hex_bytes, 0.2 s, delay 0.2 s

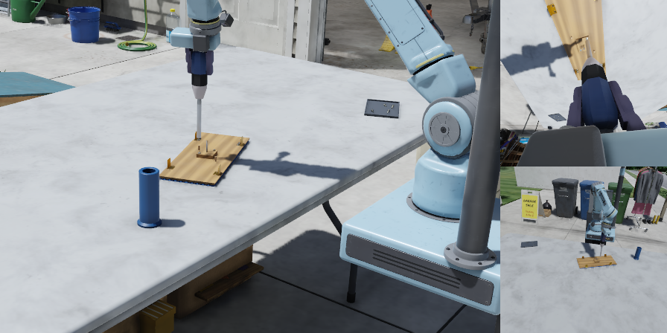R -79 456 1725, 5 99 16, -96 1 27, 33. Base. Camera 680, 1 37 93, 100 -4 0

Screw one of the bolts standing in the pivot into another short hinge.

7FF80580E800800800FF9800800800
